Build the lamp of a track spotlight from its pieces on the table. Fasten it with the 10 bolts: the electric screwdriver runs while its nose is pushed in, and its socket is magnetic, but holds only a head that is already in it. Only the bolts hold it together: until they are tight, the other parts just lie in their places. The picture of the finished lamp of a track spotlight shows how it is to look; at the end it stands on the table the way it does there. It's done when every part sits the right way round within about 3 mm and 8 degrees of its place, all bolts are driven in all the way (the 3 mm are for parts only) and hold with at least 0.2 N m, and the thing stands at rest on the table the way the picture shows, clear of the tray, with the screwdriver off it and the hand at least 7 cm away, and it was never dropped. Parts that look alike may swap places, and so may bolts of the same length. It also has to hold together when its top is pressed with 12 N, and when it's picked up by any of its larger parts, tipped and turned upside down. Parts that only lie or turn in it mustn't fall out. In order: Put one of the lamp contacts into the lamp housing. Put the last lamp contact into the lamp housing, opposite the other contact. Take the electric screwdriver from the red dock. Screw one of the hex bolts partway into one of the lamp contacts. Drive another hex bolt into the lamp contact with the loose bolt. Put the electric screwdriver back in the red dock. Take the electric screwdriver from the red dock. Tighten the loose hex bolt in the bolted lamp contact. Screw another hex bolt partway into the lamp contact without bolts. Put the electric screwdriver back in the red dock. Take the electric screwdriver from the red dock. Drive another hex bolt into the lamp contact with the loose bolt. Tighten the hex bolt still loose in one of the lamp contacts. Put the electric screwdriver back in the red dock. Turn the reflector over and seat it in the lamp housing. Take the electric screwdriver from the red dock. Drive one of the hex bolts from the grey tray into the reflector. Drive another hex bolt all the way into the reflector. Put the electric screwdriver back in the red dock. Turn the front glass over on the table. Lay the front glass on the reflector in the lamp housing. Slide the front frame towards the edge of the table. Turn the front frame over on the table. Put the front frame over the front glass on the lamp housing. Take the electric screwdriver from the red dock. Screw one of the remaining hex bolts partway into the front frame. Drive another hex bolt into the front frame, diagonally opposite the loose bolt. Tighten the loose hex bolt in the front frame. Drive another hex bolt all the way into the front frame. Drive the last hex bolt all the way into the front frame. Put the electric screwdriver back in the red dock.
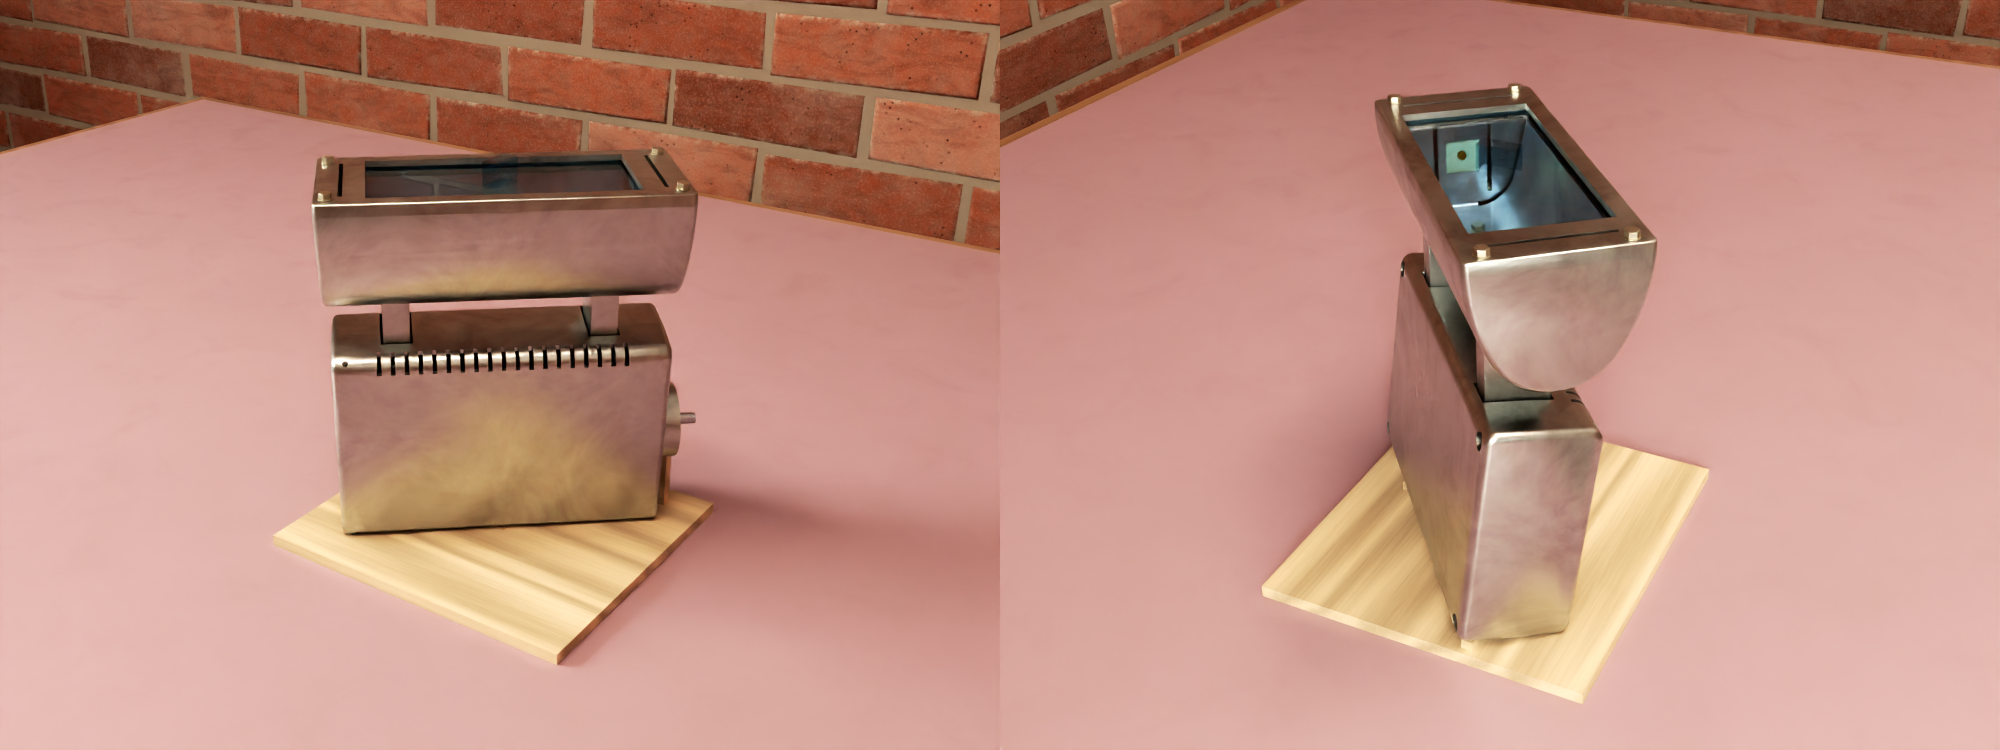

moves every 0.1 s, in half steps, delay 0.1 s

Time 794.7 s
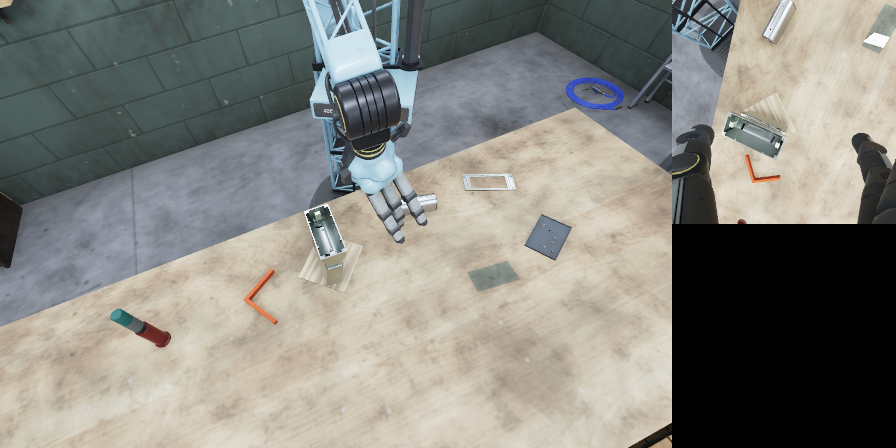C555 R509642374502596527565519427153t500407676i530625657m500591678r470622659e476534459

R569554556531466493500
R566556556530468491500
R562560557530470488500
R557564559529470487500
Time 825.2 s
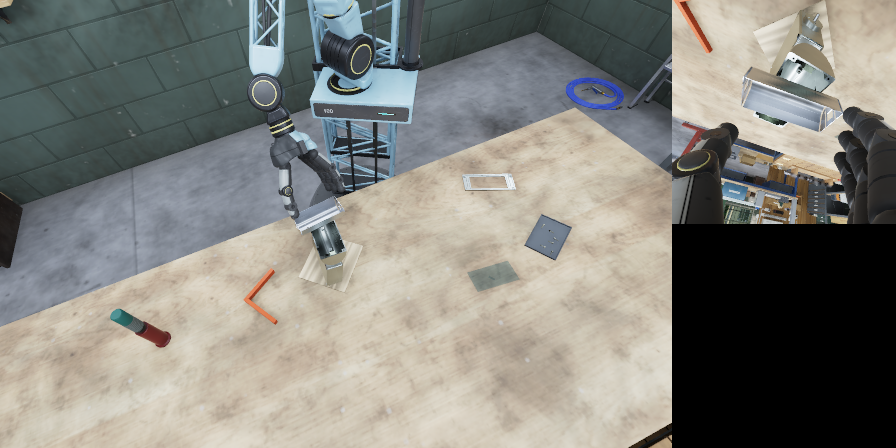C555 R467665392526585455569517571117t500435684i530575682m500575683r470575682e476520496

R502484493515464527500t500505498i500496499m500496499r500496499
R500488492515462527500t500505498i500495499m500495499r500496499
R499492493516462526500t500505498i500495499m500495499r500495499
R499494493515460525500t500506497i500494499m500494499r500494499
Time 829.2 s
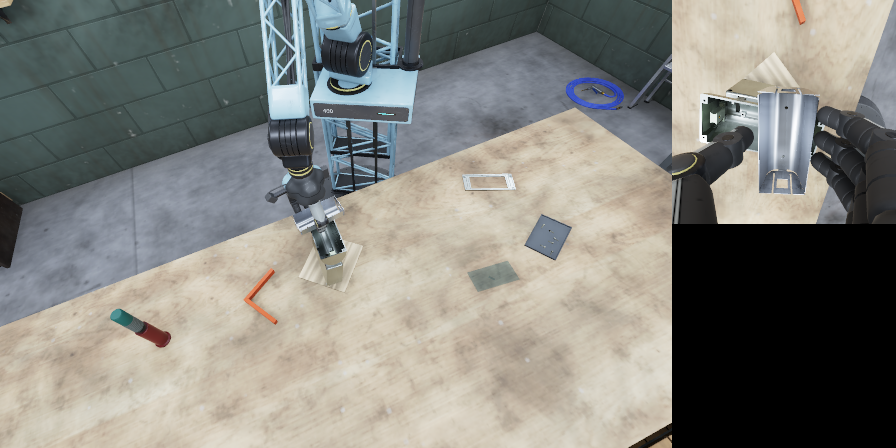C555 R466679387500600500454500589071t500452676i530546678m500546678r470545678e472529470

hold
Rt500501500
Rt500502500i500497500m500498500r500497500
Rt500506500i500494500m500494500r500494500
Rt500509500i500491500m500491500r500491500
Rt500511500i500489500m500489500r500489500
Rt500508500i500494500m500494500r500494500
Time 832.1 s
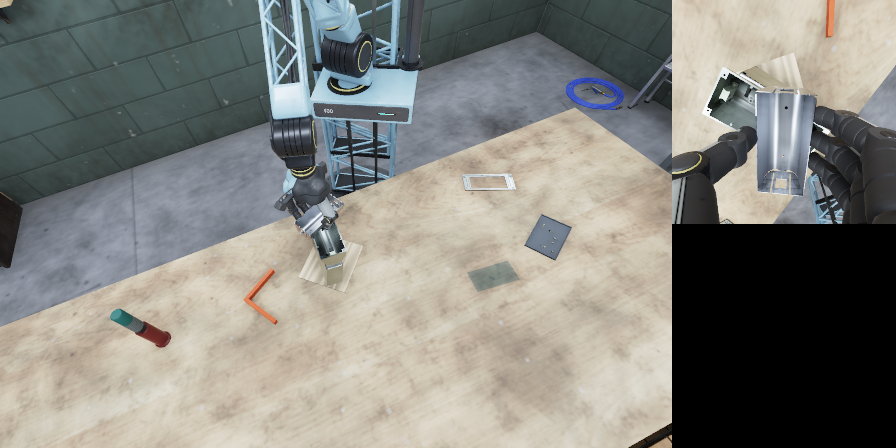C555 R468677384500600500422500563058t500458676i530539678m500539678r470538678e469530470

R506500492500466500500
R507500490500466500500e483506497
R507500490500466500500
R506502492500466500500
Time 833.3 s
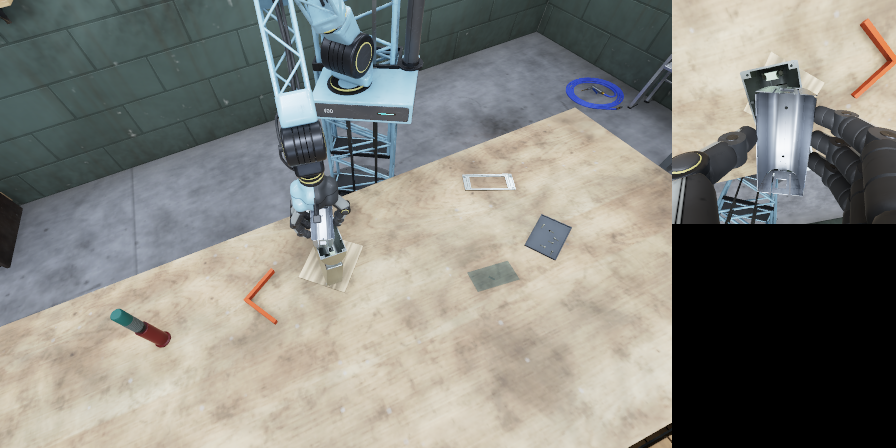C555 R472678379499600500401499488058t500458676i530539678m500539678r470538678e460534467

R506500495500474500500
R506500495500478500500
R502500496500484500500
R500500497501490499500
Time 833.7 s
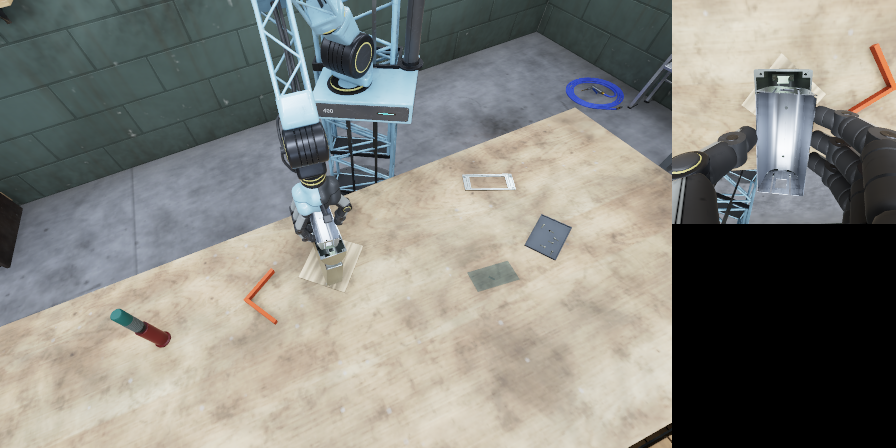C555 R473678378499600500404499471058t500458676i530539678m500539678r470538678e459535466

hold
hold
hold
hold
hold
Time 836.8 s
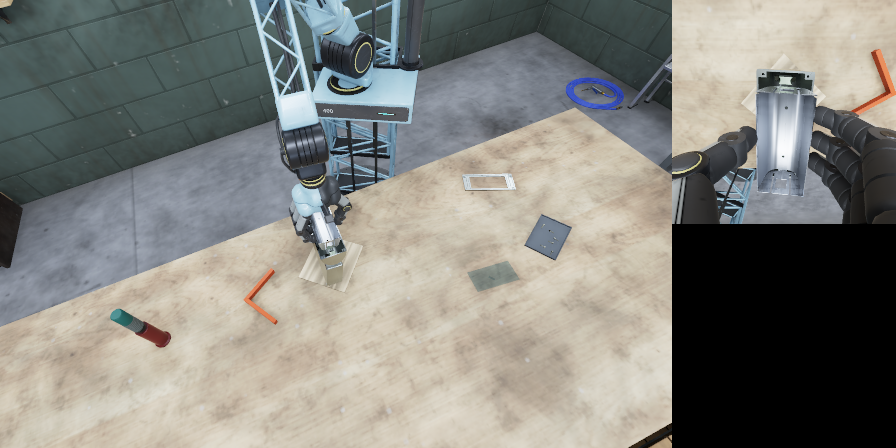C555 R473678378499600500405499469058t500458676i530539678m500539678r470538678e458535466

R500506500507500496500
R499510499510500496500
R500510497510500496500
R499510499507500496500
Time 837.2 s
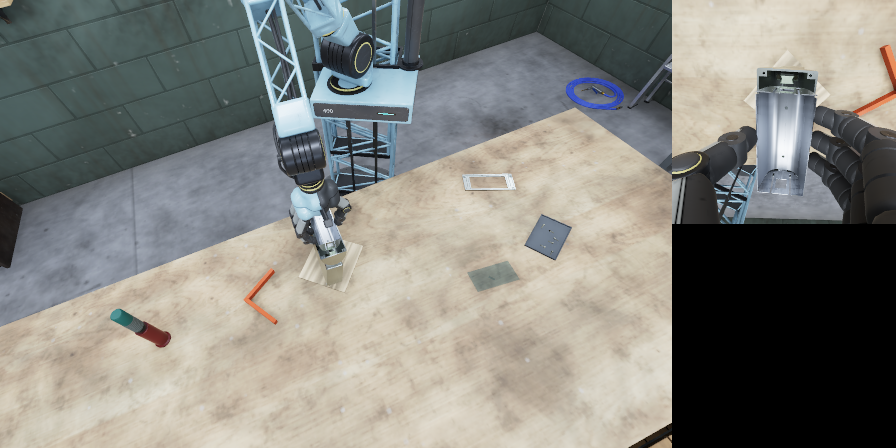C555 R473680378502600506405504469058t500458676i530539678m500539678r470538678e455538462

R499508499
R500508500
R500508500
R500506500
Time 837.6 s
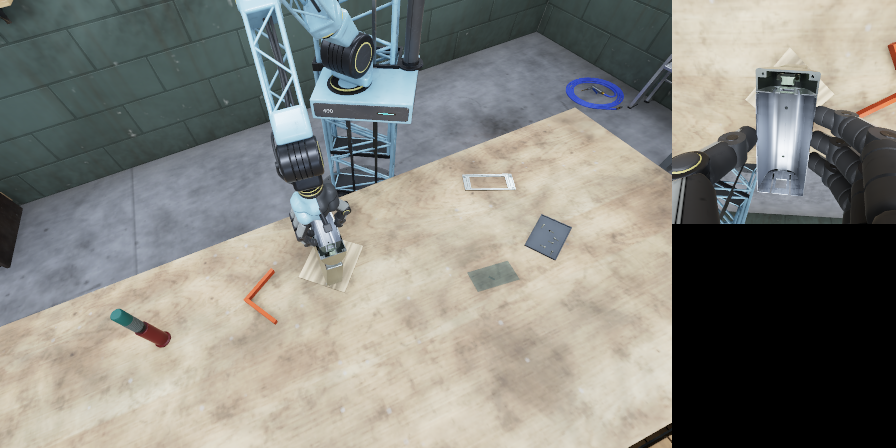C555 R473682377503600507405506469058t500458676i530539678m500539678r470538678e454540461

R500504500
R501502499
R500500497
R500500497
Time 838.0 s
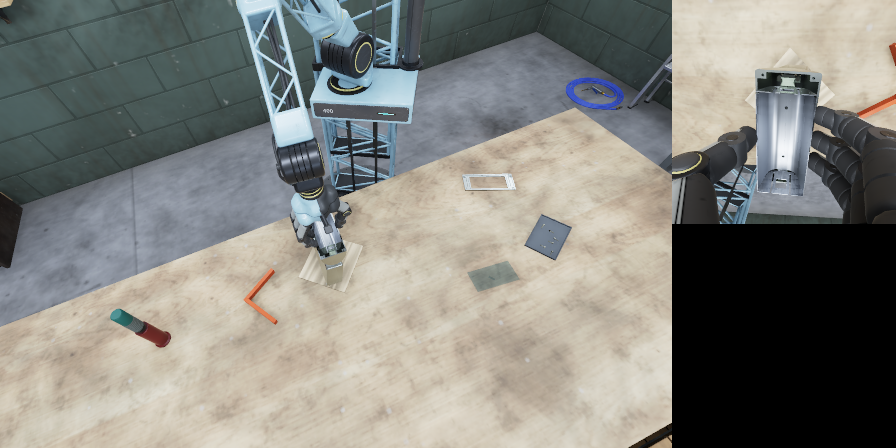C555 R473682377503600507405506469058t500458676i530539678m500539678r470538678e454540460

R500500500497500500500
R501502501496500498500
R500502503494500497500
R499502501494500497500r500497500
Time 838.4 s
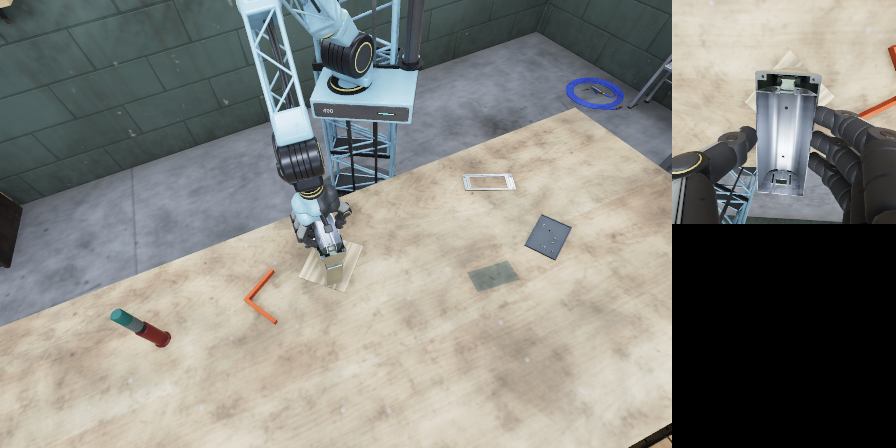C555 R473683377504600505405506469058t500458676i530539678m500539678r470538678e454539461

R499502501496500498500
R500500503497500500500
R501502501
R501504501
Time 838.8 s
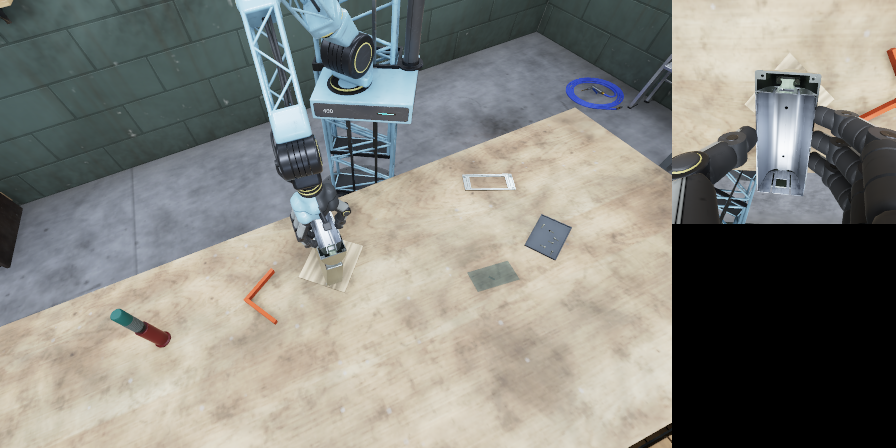C555 R473683377505600502405506469058t500458676i530539678m500539678r470539678e454539462

R499506501
R499506501
R500508500
R500508500
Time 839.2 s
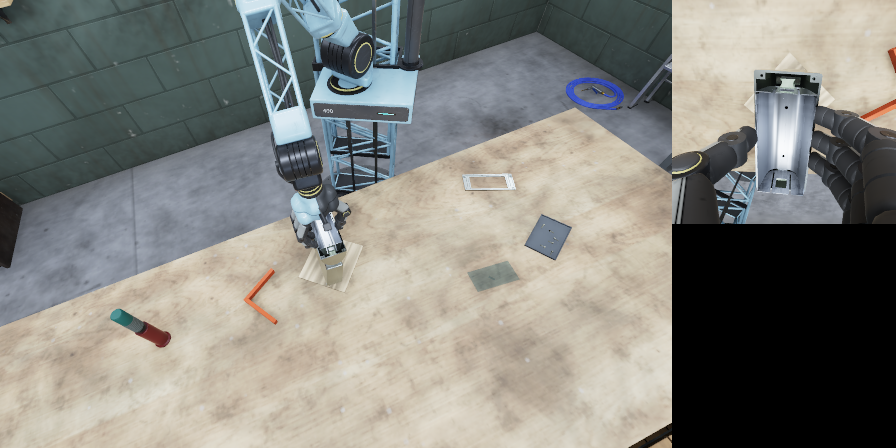C555 R473685378505600502405506469058t500458676i530539678m500539678r470539678e453539461

hold
hold
hold
R500502500
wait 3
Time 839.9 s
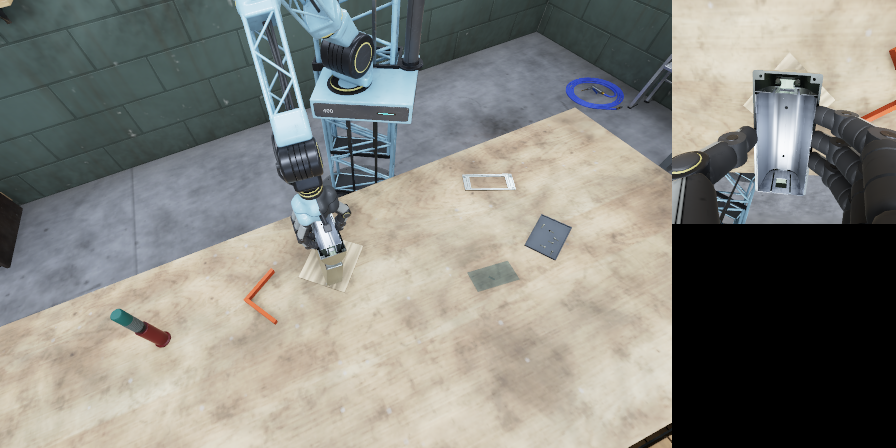C555 R473685378505600502405505469058t500458676i530539678m500539678r470539678e453540461

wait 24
Rt500503500i500499500m500498500r500498500
Rt500499500i500500501m500501500r500501500
Ri500501500
Rt500499500m500501500r500501500
Ri500502500m500501500r500501500
Rt500498500i500503500m500502500r500502500
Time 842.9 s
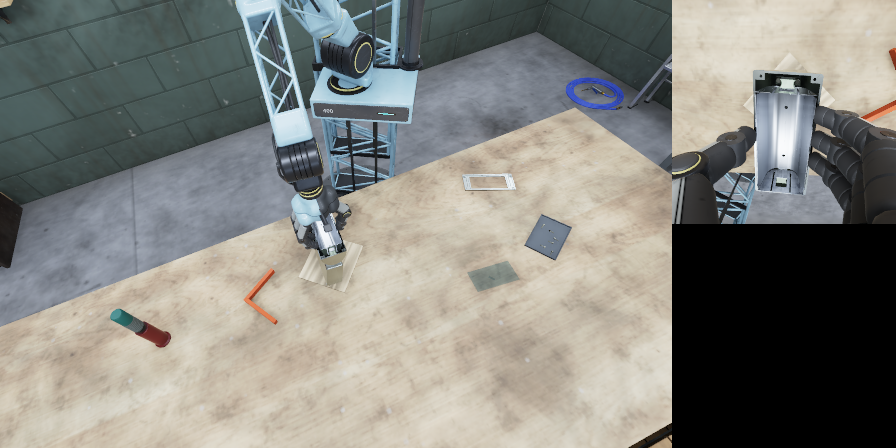C555 R473685378505600502405505469061t500456676i530539678m500540678r470540678e454540461

Rt500495500i500508500m500506500r500507500
Ri500509500m500506500
Ri500505500
hold
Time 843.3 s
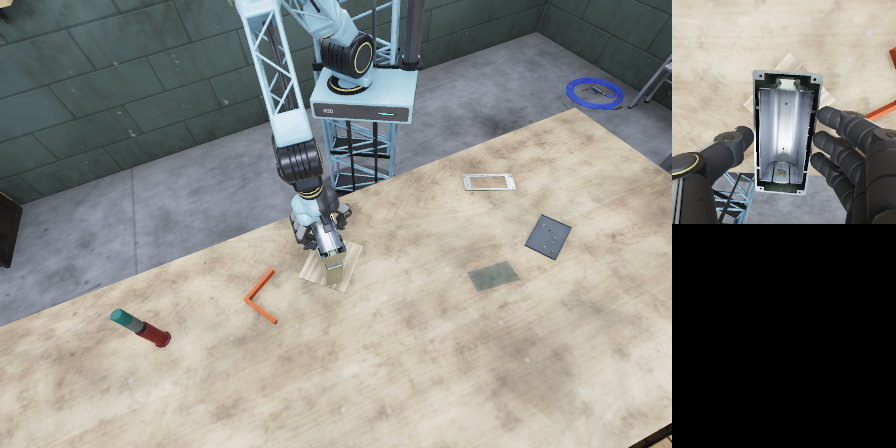C555 R473685378505600502405506469071t500452676i530547678m500546678r470546678e453540461

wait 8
R500492500m500501500
R500480500e498496513
R500472500t500499500i500501500m500502500r500501500
R500470500
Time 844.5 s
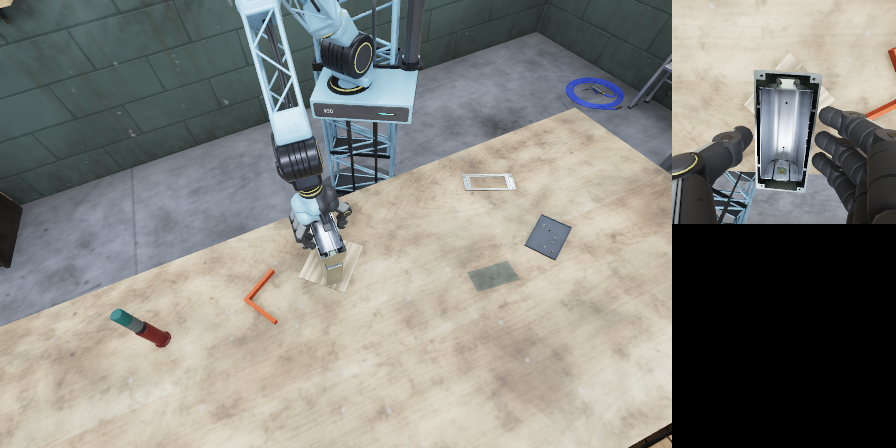C555 R473683378505600502405505469072t500451676i530547678m500546678r470546678e454539463

R501478501
R501490501
hold
hold
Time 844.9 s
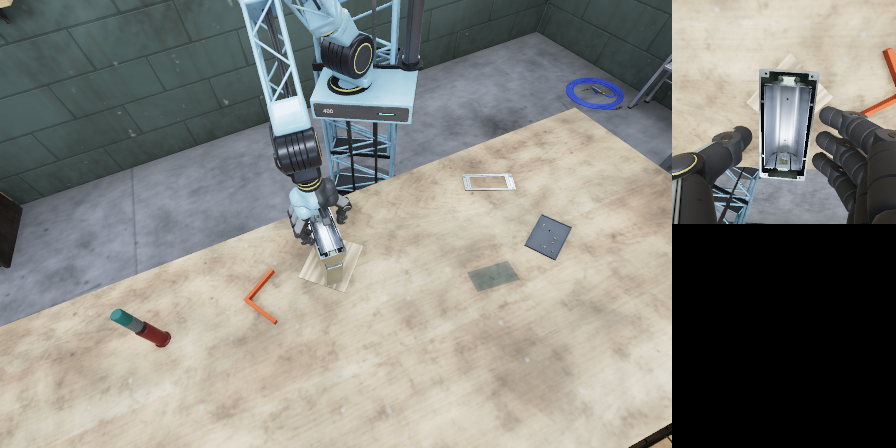C555 R473679378505600502405506469073t500451676i530547678m500548678r470547678e454537465

R500500500
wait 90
R499494499500498500500
R497488497500496500500
R495486494501492501500
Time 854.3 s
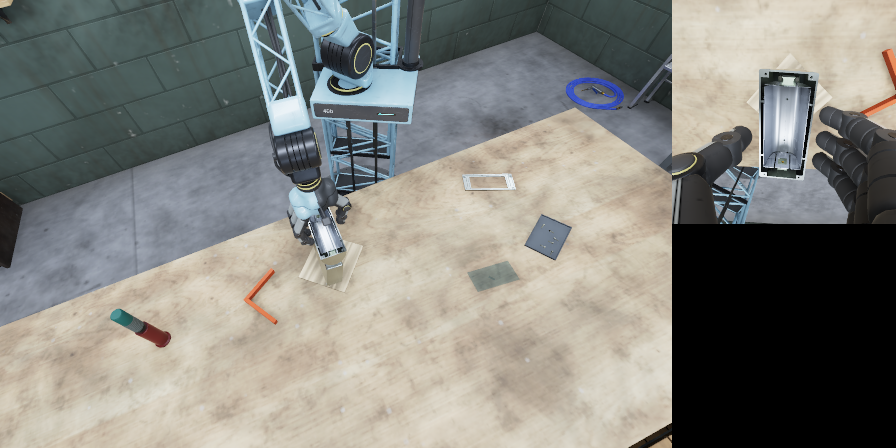C555 R473678377505600502406506468074t500451676i530548678m500548678r470547678e454537465

R490486490503486503500m500499500
R484488482501476504500
R477490475503468506500
R471494472505460506500e477524475
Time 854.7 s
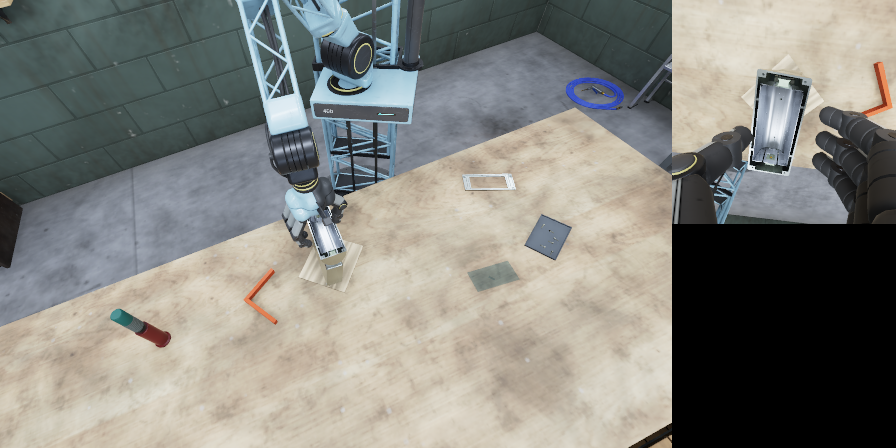C555 R470675374501600505412503452073t500451676i530548678m500547678r470547678e453539464

R466500466507454507500t500500499i500499500r500499500
R460506463508450509500
R462508462508448509500t500501500m500499500
R462510462511446509500i500499500e477538461
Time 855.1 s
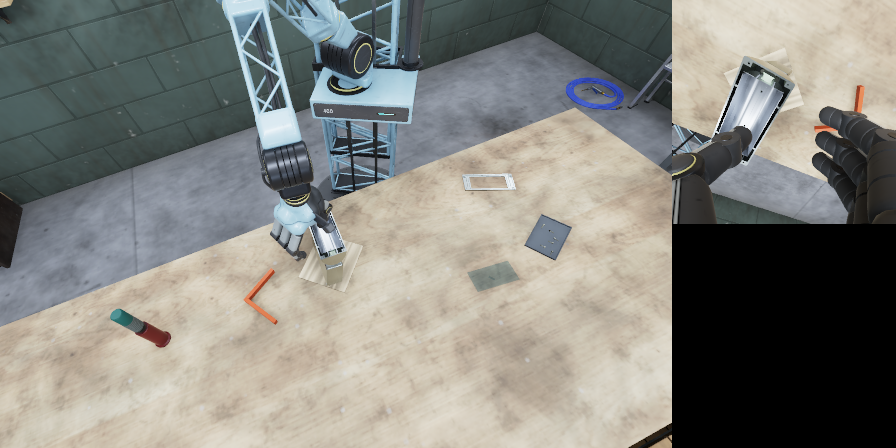C555 R461676366493599509436503424073t500451676i530547678m500547678r470547678e448546456

R459510465512446510500
R457510466512448510500
R460510466514448509500i500499500m500499500r500499500
R459510467517448509500e490542460
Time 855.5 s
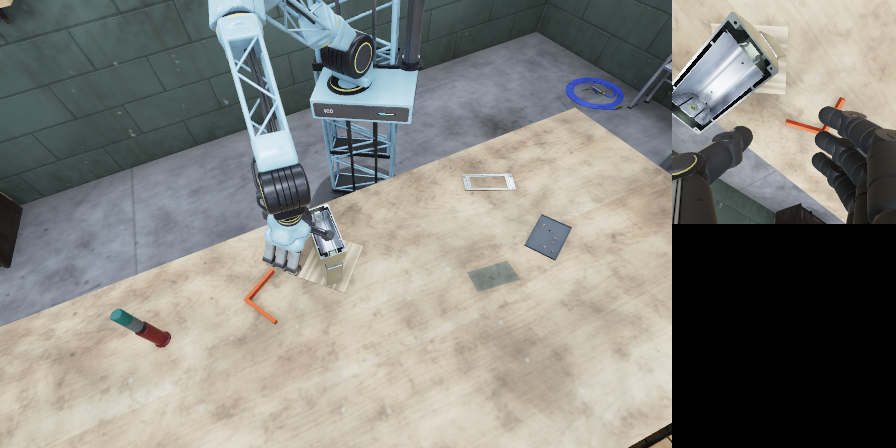C555 R452678359482597515471509405071t500452676i530547678m500546678r470546678e444554448

R459512467519448509500
R459510467519450509500
R459508470521450511500t500501500i500499500m500499500r500499500
R457510472522450509500t500503500r500498500e500540462
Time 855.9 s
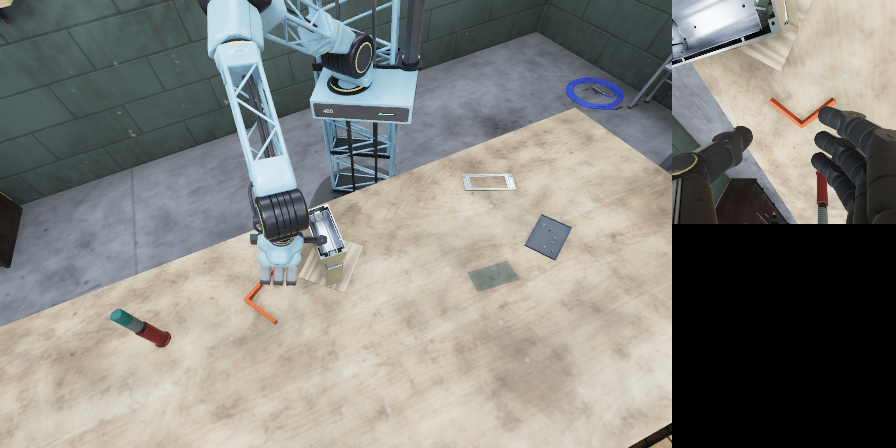C555 R443680352470593520508523403071t500452676i530546678m500546678r470546678e443563439

R457512472525452509500t500506499i500497500m500497500r500497499
R457510472525452509500t500501500i500499500m500499500r500499500
R457510472528452509500i500499500
R457510474529452508500e505542465
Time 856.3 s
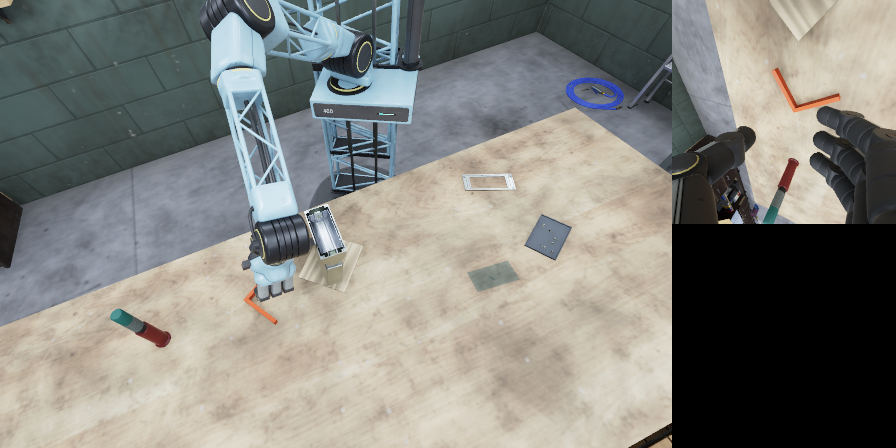C555 R433682346457587525539543418067t500455676i530544678m500544678r470544678e444572431

R456512473529454508500
R457510474531456510500
R458510476532456511500t500501500i500499500m500499500r500499500
R457510474534456510500t500501500
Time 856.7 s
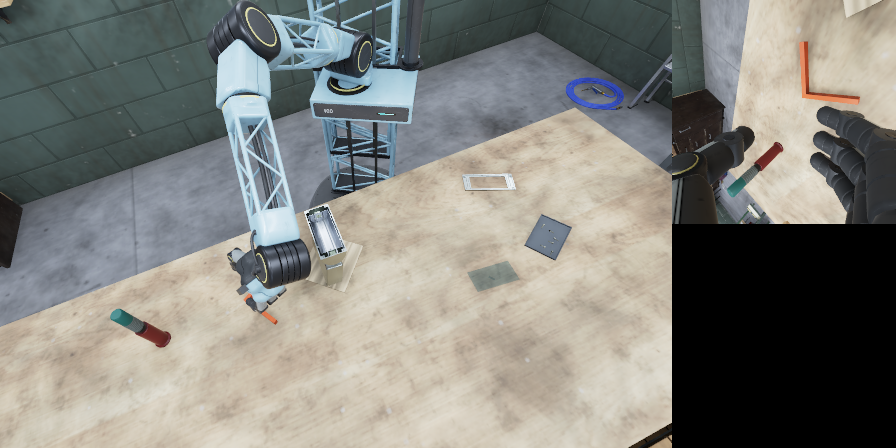C555 R423684340443578528559562448067t500454676i530544678m500544678r470544678e445581424

R454510477535458508500e508540473
R454510477536460510500
R454510480538460511500i500499500
R455510479539460510500
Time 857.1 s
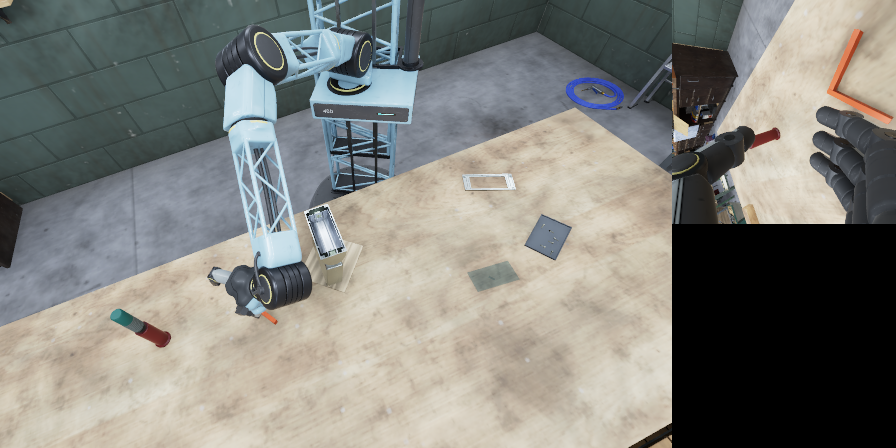C555 R413686335431566529566574487066t500454676i530544678m500544678r470544678e448589419

R454510480539462510500
R454512483542464510500
R454510483542464510500e508534482
R454512483543466511500
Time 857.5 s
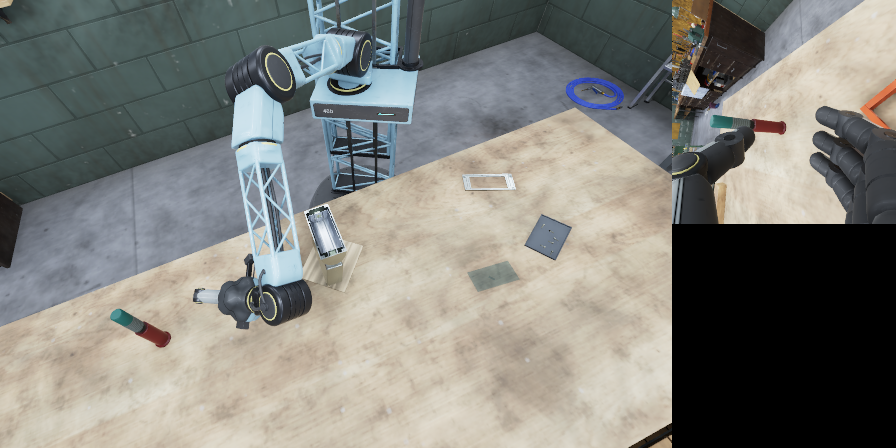C555 R402688331419552527559576529066t500454676i530543678m500544678r470544678e450597414

R452512484542468513500t500501500m500499500r500499500
R454512483545468513500
R452508484545470513500
R451510486546472514500e502532487
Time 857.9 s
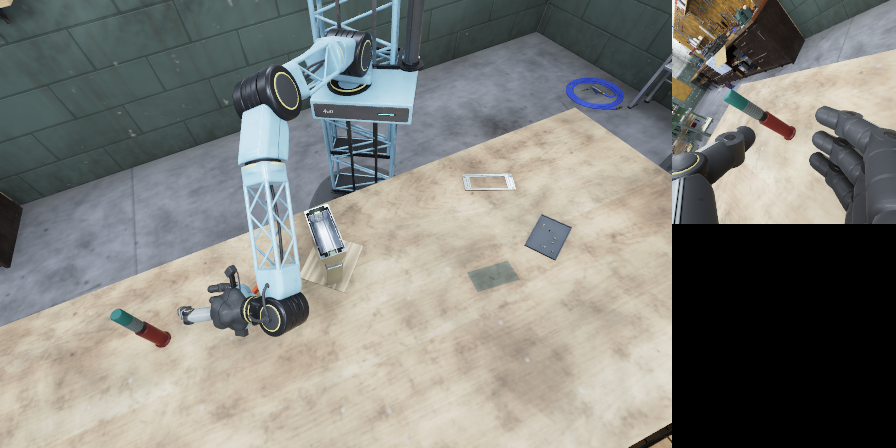C555 R392690327410537523542564565065t500455676i530543678m500543678r470543678e452604411

R451512486546472514500
R448514488546474514500
R449512490548476516500
R451510491546478517500
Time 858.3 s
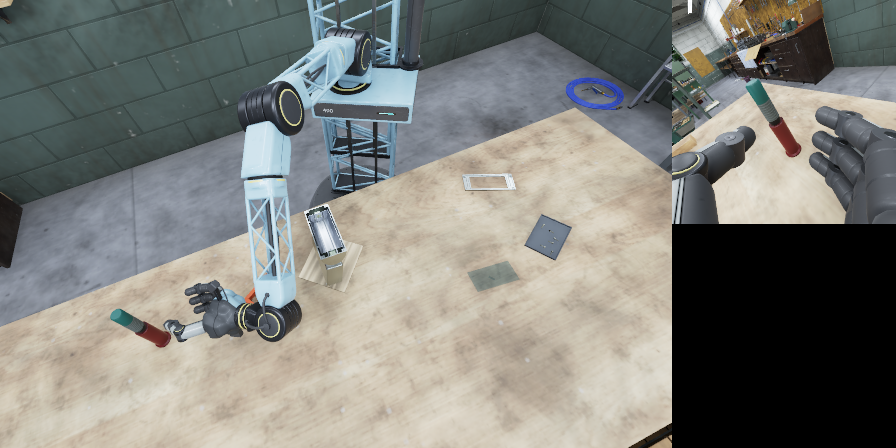C555 R381692324403520516522539590065t500455676i530543678m500543678r470543678e453611408

R451510491545480519500t500501500i500499500m500499500r500499500e496530496
R448514494540482517500
R444516495535484514500t500502500r500498500
R449514495527488511500t500503500i500499500m500499500
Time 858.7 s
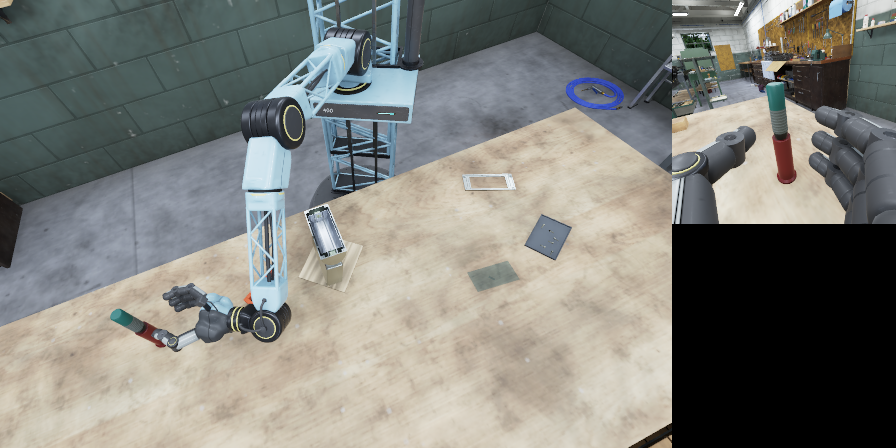C555 R369694322400504507507511599064t500456676i530543678m500542678r470542678e452618407

R453512497520492506500t500506499i500497499m500497499r500497499
R460510499513494505500t500509498i500495499m500495499r500495499
R466508502506496503500t500509498i500494499m500495499r500495499
R476508501t500498500i500499500m500500501r500500501
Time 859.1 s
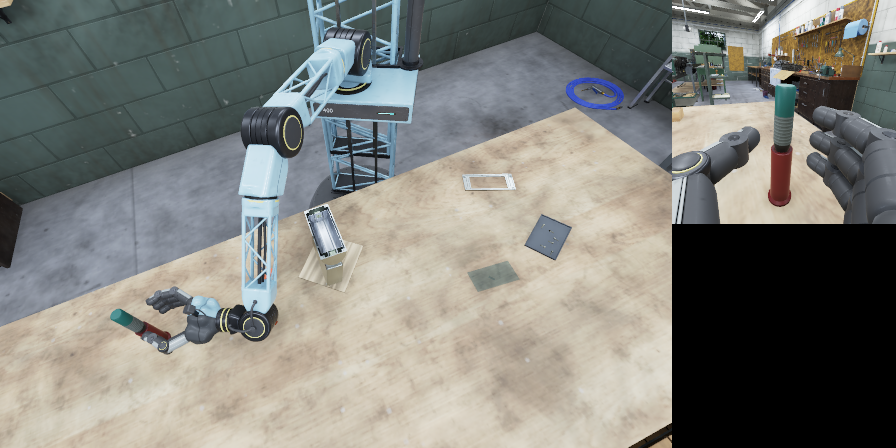C555 R360696322400500503503500600052t500463675i530538677m500538677r470538678e450623407

R484504501t500495501i500501501m500501501r500501501e487508504
R493502501
hold
hold
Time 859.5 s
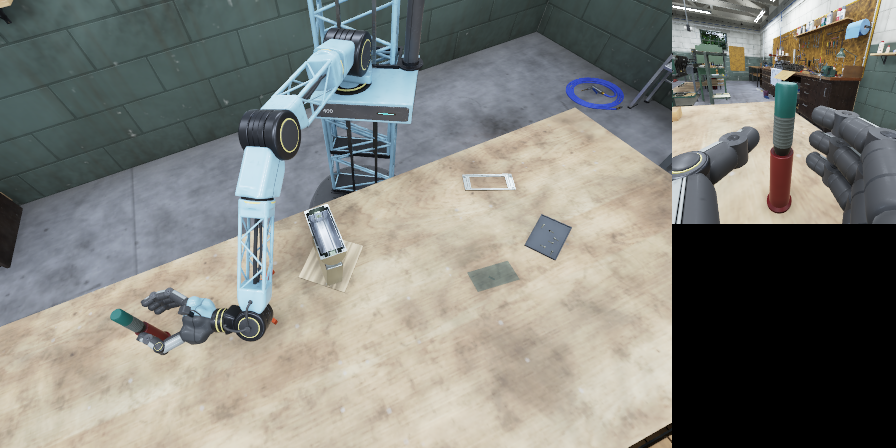C555 R358697322400500502502500600057t500459676i530540678m500539678r470539678e448624407

R500500500
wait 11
R497500500
R490500501
R480500502t500502500i500499500m500499500r500498500
R470502503t500505499i500497499m500497499r500497499
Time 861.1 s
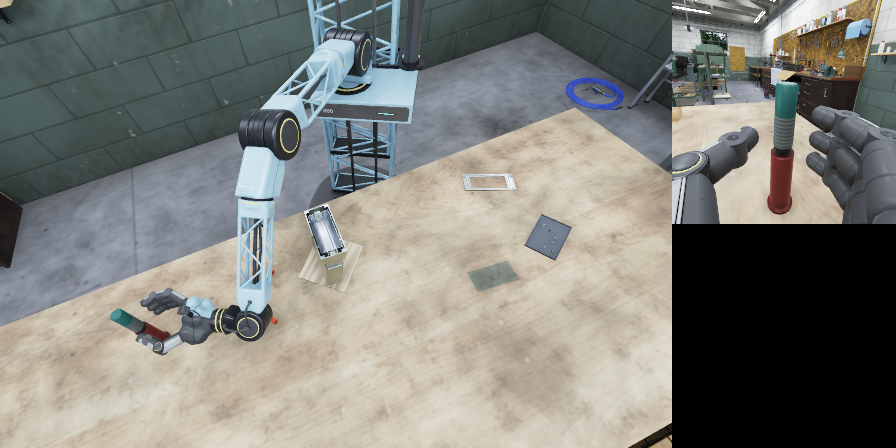C555 R357697322400500502502500600058t500459676i530540678m500539678r470539678e448625408

R463504502t500509499i500495499m500495499r500495499
R460504501t500514498i500492499m500493499r500492499
R462502503t500514497i500492499m500492499r500491499
R467500503499500501500t500512497i500492499m500492499r500492499
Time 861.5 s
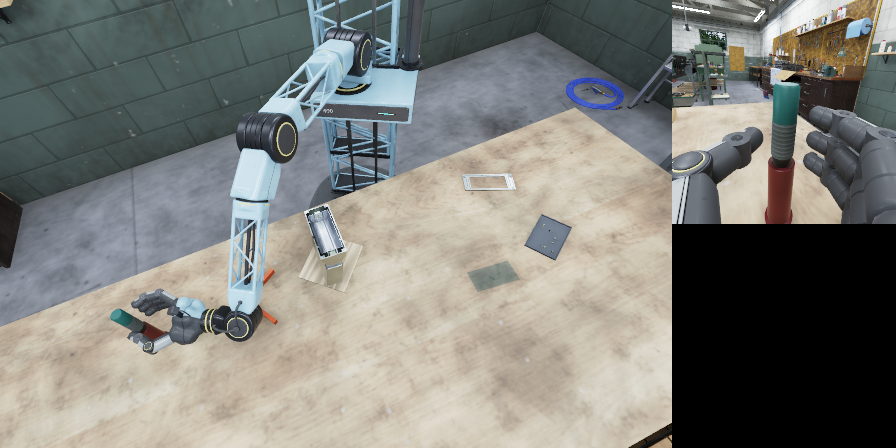C555 R349698322400500503503500600043t500468674i530534677m500534677r470533678e445628409

R477500502t500494502i500501501m500501501r500502501e484508507
R489500500t500490503
R493500501t500487503r500505501
R499502499500498500500t500494501
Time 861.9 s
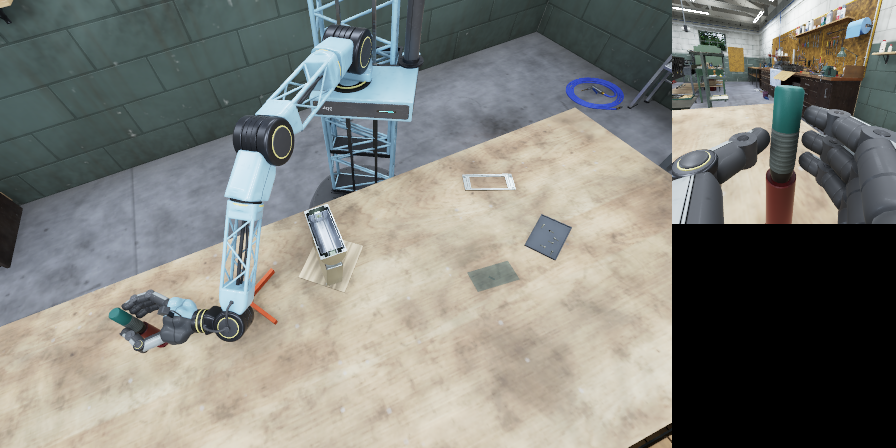C555 R344698322400499503503501600042t500467675i530532678m500532678r470532678e443630409

R500498500t500498500
hold
hold
hold
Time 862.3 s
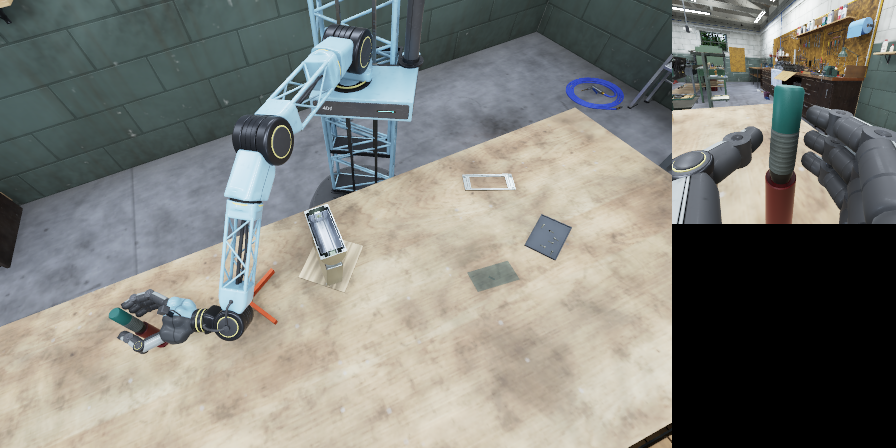C555 R344698322400499502502501600046t500464676i530533678m500533678r470533678e442629409

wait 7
Rt500501500i500499500m500499500r500498500
Rt500505500i500495500m500495500r500495500
Rt500508500i500492500m500492500r500492500
Rt500511500i500489500m500490500r500490500
Rt500512500i500489500m500489500r500489500
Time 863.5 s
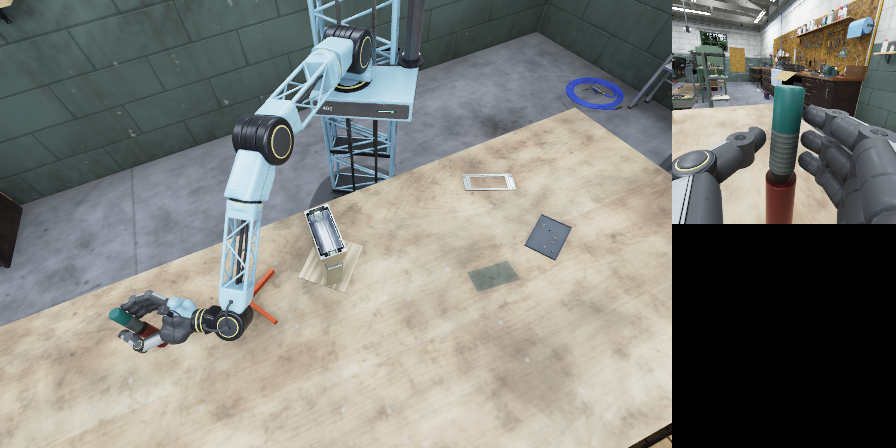C555 R344698322400499502502501600033t500470676i530526678m500527678r470526678e442629409

Rt500501500i500499500m500499500r500499500
Rt500508497i500497498m500497498r500497498
Rt500517492i500492496m500493496r500493496
Rt500523490i500488495m500489496r500489496
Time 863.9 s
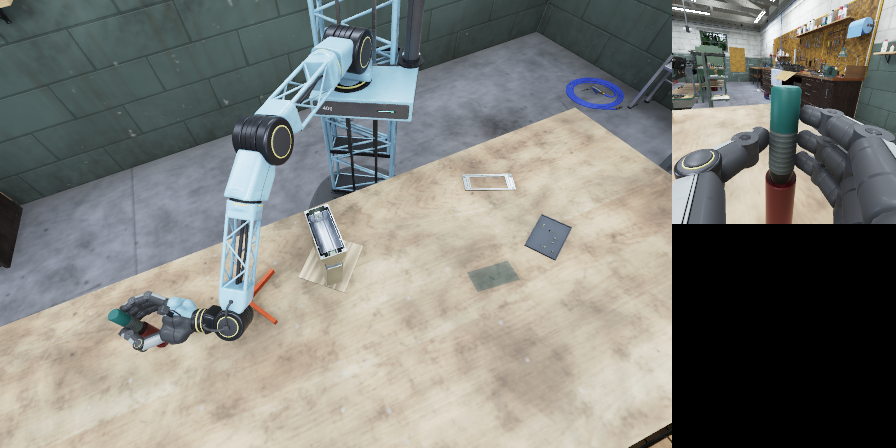C555 R344698322400499502502501600027t500474675i530524678m500524677r470524678e442629409

Rt500521491
Rt500522492i500486496m500487497r500487497
Rr500487496
hold
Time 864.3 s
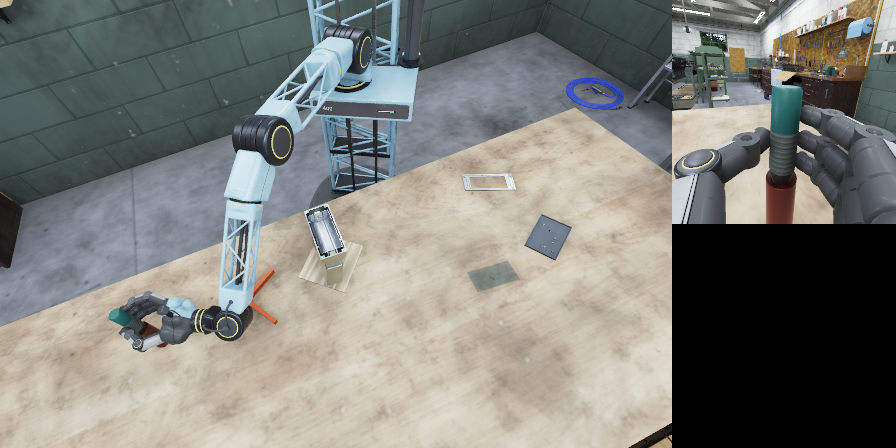C555 R344698322400499502502501600026t500474675i530524678m500523678r470523678e442629409

Rm500488496r500488496
Rt500522491
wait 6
Ri500487496
R500498500
R500494500
R500484500
R500472500
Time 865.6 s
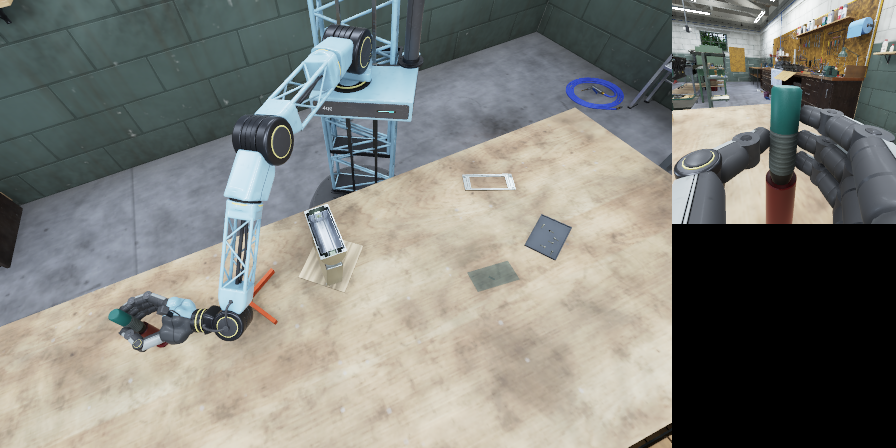C555 R344697322400499502502501600026t500474675i530524678m500523678r470523678e443628409

R503458500
R503448500
R500432500e497448508
R499422501
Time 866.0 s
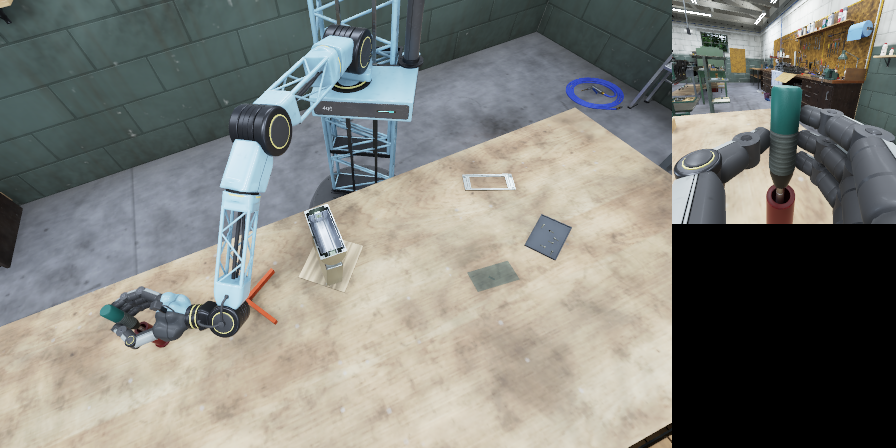C555 R345686322400499502502501600026t500475675i530524678m500523678r470523678e443619410

R499418501
R500420500
R500432500e498454513
R500444500
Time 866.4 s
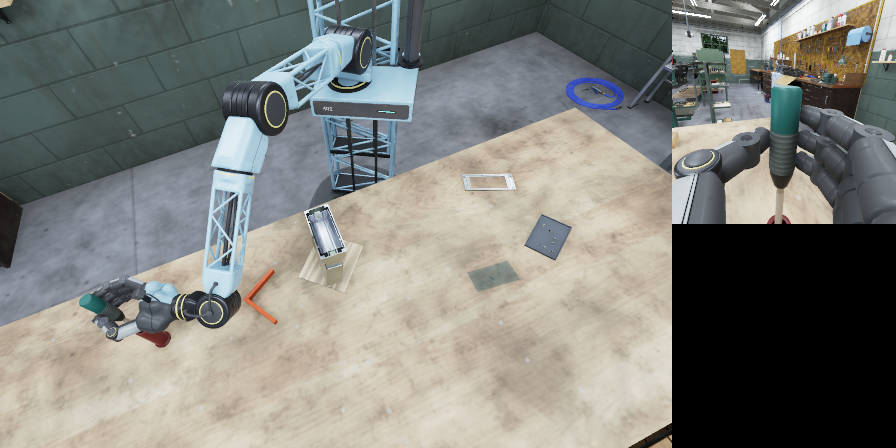C555 R345669322400499502502501600026t500475675i530524678m500523678r470523678e443606413

R500458500
R503470500
R501484501t500521492
hold
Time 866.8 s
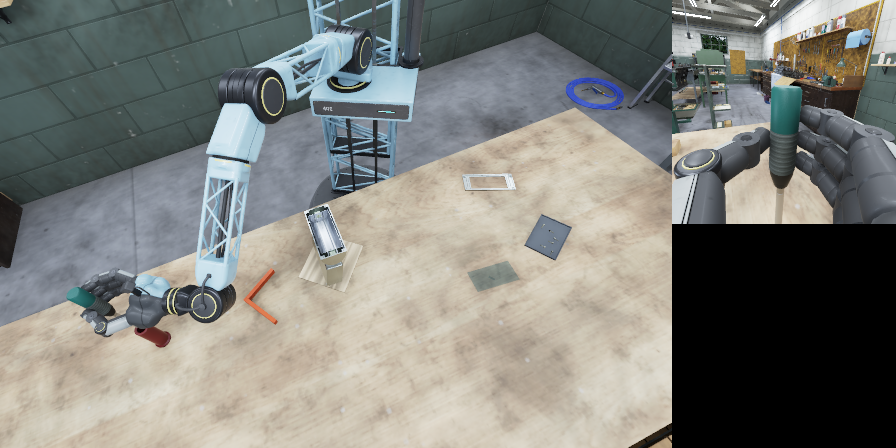C555 R345663322400500502502501600026t500475675i530524678m500523678r470523678e444602414

hold
hold
hold
hold
hold
hold
Rm500487496
hold
hold
hold
hold
hold
hold
hold
hold
hold
hold
Rr500487496
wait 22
Rm500487495
hold
hold
hold
hold
hold
hold
hold
hold
hold
hold
hold
hold
hold
hold
Rt500521493
hold
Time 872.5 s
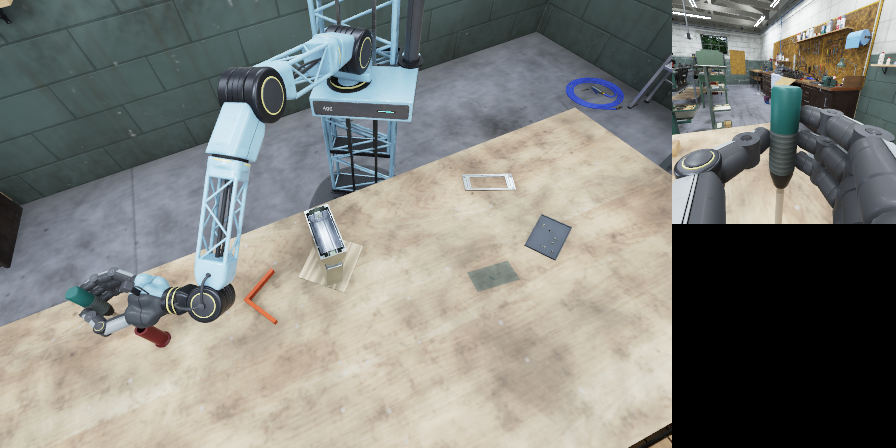C555 R344663322400499502502501600026t500474675i530524678m500523677r470523678e444602414

hold
Rt500521492
R504500499
R513500496
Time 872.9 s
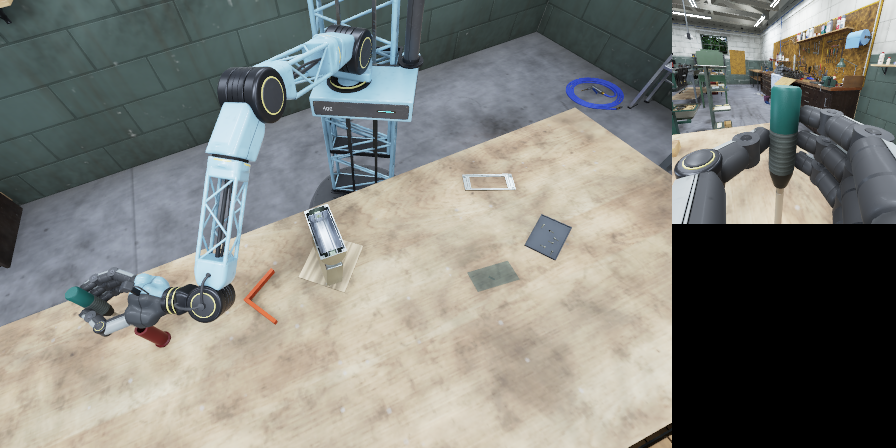C555 R344663322400499502502501600026t500474675i530523678m500523677r470523678e444602414

R524502491500500497500
R539502489499502496500
R554504485500502494500e516496493
R569506480499502493500
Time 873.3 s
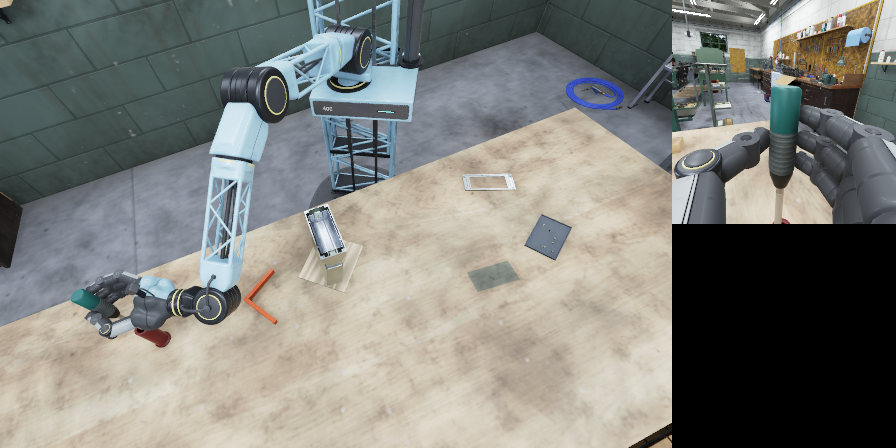C555 R351664320400502503503501600026t500474675i530523678m500523677r470523678e447601413

R580508477499502493500
R592510472497502491500
R600510470499502490500e537502484
R601510474499502490500m500488496
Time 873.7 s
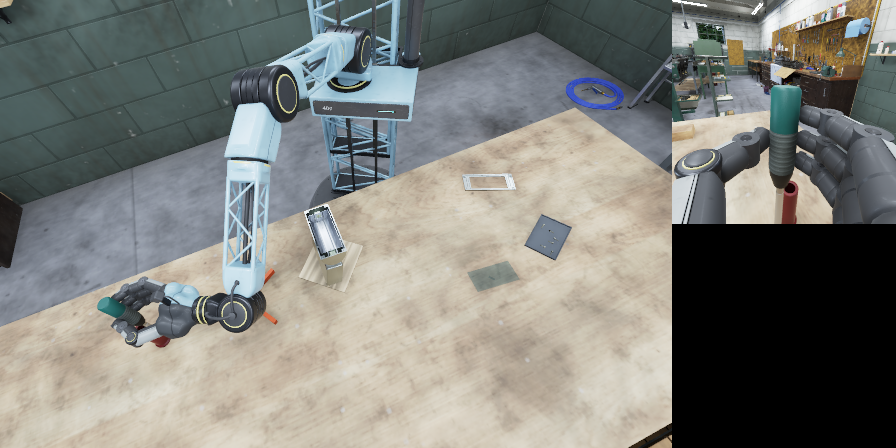C555 R369666315400508503504502600026t500474675i530523678m500523677r470523678e455601410

R601512477499502490500
R601514480499502490500e540504487
R603514481499502490500
R601514485499502490500
